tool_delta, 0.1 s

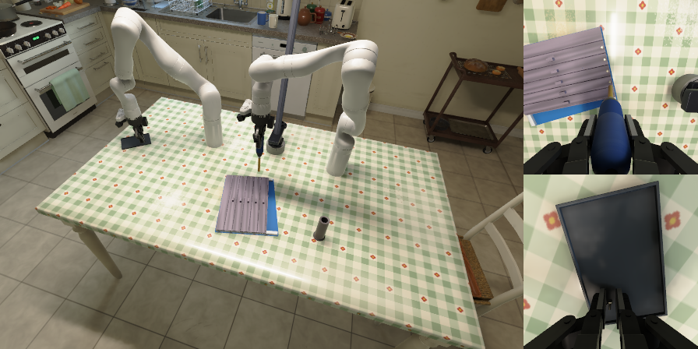R -609 916 1157, 0 100 0, -19 0 98, 11. L 20 707 901, 0 100 0, 27 0 96, 33. Camera 1705, 3 71 70, 100 -4 0

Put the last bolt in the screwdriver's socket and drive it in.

R496501500 L500500499500500500468
